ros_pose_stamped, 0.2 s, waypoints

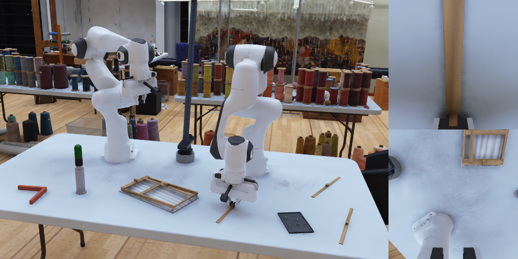R 229 -167 368, 0 0 -100, 91 -42 0, 20. L 462 316 17, 0 0 -100, -29 -96 0, 7. Camera 1976 465 808, -93 -20 -30, -21 98 2
right_pose: {position: {x: 0.2295, y: -0.1673, z: 0.3678}, orientation: {x: -0.842, y: -0.539, z: 0.003, w: 0.000}}
right_gripper: {position: 0.0196}
left_pose: {position: {x: 0.4621, y: 0.3157, z: 0.0171}, orientation: {x: -0.989, y: 0.146, z: -0.001, w: 0.000}}
left_gripper: {position: 0.0066}

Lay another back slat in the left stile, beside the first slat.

right_pose: {position: {x: 0.2297, y: -0.1674, z: 0.3680}, orientation: {x: -0.842, y: -0.539, z: 0.003, w: 0.000}}
left_pose: {position: {x: 0.4621, y: 0.3158, z: 0.0221}, orientation: {x: -0.989, y: 0.146, z: -0.002, w: 0.000}}
left_gripper: {position: 0.0000}
